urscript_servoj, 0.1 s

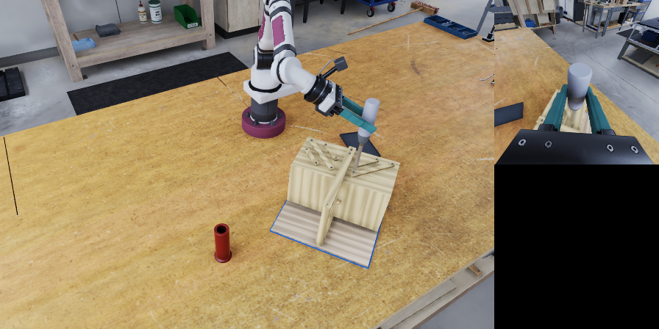R joints 27 24 91 45 79 51, 510 -29 342, 57 66 -48, 75 -66 -1, 33. Camera 1007 -669 880, -64 38 -67, 50 86 1
servoj([0.4722, 0.4231, 1.5863, 0.7903, 1.3764, 0.8988])
rq_move(150)

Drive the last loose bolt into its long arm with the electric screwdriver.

servoj([0.4713, 0.4275, 1.5916, 0.7929, 1.3706, 0.8924])
rq_move(255)
